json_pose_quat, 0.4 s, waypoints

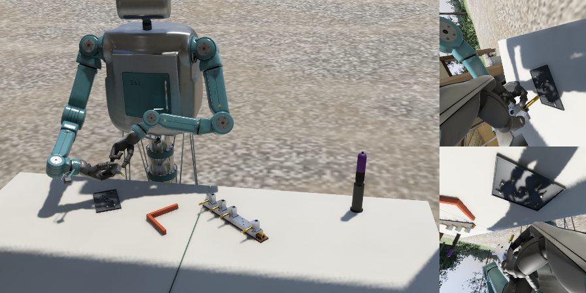R 387 -66 904, -16 93 34, -54 21 -82, 13, tips 15 29 124, 15 67 126, 6 45 63. L 378 -55 908, 82 -3 -57, 14 98 15, 18, tips 15 -23 124, 15 -70 125, 6 -43 74. Base. Camera 2079 647 1841, -89 -16 -43, -16 99 -2
{"right": {"position": [0.387, -0.066, 0.904], "rotation": [0.771, -0.566, 0.100, 0.275], "gripper": 0.013, "thumb": [0.015, 0.029, 0.124], "index": [0.015, 0.067, 0.126], "middle": [0.006, 0.045, 0.063]}, "left": {"position": [0.378, -0.055, 0.908], "rotation": [0.461, 0.097, 0.881, 0.036], "gripper": 0.018, "thumb": [0.015, -0.023, 0.124], "index": [0.015, -0.070, 0.125], "middle": [0.006, -0.043, 0.074]}, "base": [0.000, 0.000, 0.000]}

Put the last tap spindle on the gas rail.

{"right": {"position": [0.387, -0.066, 0.905], "gripper": 0.000, "thumb": [0.016, 0.040, 0.121], "index": [0.017, 0.056, 0.122]}, "left": {"position": [0.381, -0.055, 0.906], "gripper": 0.016, "thumb": [0.015, -0.026, 0.124], "index": [0.015, -0.068, 0.125]}, "base": [0.000, -0.001, 0.000]}
